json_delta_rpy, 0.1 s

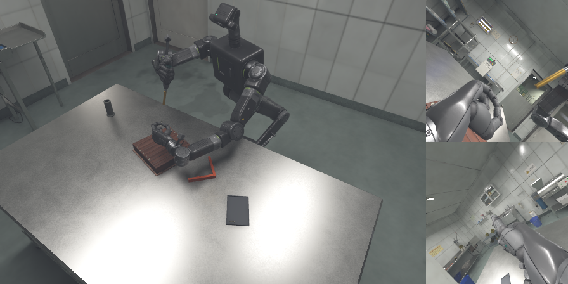R 515 186 439, -24 97 -8, 95 25 20, 0, tips 65 95 80, 22 49 74, 5 47 74, -12 45 73, -29 49 75. L 601 121 172, -52 -85 4, -84 50 -22, 0, tips 18 -40 106, 20 -52 108, 7 -45 64, -10 -43 57, -22 -42 52. Base. Camera 1042 1152 1059, -43 -59 -68, -81 59 1

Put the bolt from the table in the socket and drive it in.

{"right": {"position": {"x": 0.3, "y": -0.2, "z": -2.1}, "rotation": {"roll": -0.1, "pitch": -0.1, "yaw": 0.3}}}
